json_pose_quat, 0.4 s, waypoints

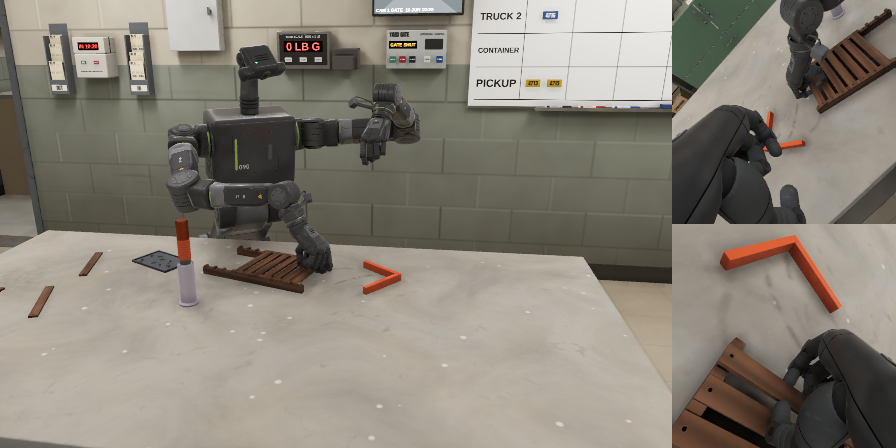R 632 5 16, -9 -13 -99, 75 65 -15, 7, tips 17 31 105, 18 62 108, 7 45 63, -10 43 56, -22 42 51. L 468 251 253, 0 0 -100, -71 71 0, 18, tips 17 -24 107, 17 -70 107, 6 -44 74, -10 -40 66, -21 -39 59. Base. Camera 1980 -471 618, -88 36 -31, 38 93 -1
{"right": {"position": [0.632, 0.005, 0.016], "rotation": [0.016, -0.414, -0.907, 0.078], "gripper": 0.007, "thumb": [0.017, 0.031, 0.105], "index": [0.018, 0.062, 0.108], "middle": [0.007, 0.045, 0.063], "ring": [-0.010, 0.043, 0.056], "little": [-0.022, 0.042, 0.051]}, "left": {"position": [0.468, 0.251, 0.253], "rotation": [0.000, 0.382, -0.924, 0.001], "gripper": 0.018, "thumb": [0.017, -0.024, 0.107], "index": [0.017, -0.070, 0.107], "middle": [0.006, -0.044, 0.074], "ring": [-0.010, -0.040, 0.066], "little": [-0.021, -0.039, 0.059]}, "base": [0.000, 0.000, 0.000]}

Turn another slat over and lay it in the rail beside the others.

{"right": {"position": [0.634, 0.005, 0.013], "rotation": [0.017, -0.414, -0.907, 0.075], "gripper": 0.002, "thumb": [0.017, 0.034, 0.104], "index": [0.019, 0.056, 0.105], "ring": [-0.010, 0.042, 0.056], "little": [-0.021, 0.041, 0.052]}, "left": {"position": [0.469, 0.252, 0.253], "gripper": 0.019, "thumb": [0.017, -0.023, 0.107]}}
